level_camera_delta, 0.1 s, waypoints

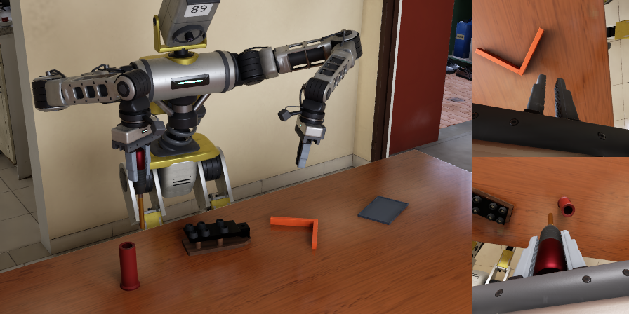R -223 635 1428, 0 100 1, -56 1 -83, 32. L 178 750 1757, -19 98 -7, -13 4 99, 15. Base. Camera 916, 0 39 92, 100 0 0

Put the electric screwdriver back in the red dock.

R468500466499486500490 L539484527507505479500 B500500500
